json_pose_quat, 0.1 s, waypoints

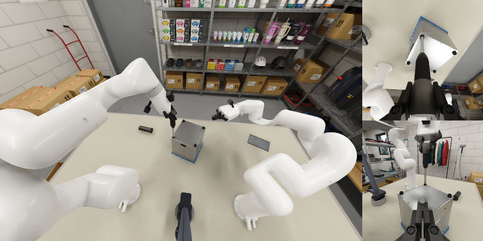R 480 -150 1026, -50 86 -3, 86 50 0, 2. L 351 103 1147, 6 -42 -90, 99 14 0, 34. Camera -81 9 1568, 68 8 -73, 11 -99 0
{"right": {"position": [0.480, -0.150, 1.026], "rotation": [0.603, -0.359, -0.623, -0.346], "gripper": 0.002}, "left": {"position": [0.351, 0.103, 1.147], "rotation": [0.165, 0.640, 0.737, -0.142], "gripper": 0.034}}

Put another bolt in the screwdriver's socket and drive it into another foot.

{"right": {"position": [0.468, -0.128, 1.024], "rotation": [0.600, -0.361, -0.625, -0.345]}, "left": {"rotation": [0.167, 0.642, 0.735, -0.141], "gripper": 0.020}}
